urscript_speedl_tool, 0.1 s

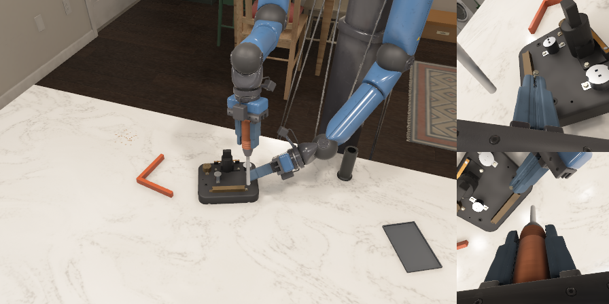R 50 693 800, 3 97 -23, 83 -16 -54, 32. L 67 840 816, -92 38 -13, 15 62 77, 2. Base. Camera 1674, 0 68 74, 100 0 0

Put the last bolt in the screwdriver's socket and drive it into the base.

speedl(in_tool([-0.007, 0.000, -0.069, -0.65, -0.70, 0.01]), a=5) # right
rq_move(255) # right
speedl(in_tool([-0.098, -0.199, 0.009, 0.57, -0.09, -0.31]), a=5) # left
rq_move(255) # left
set_base([-0.003, 0.000, 0.00])
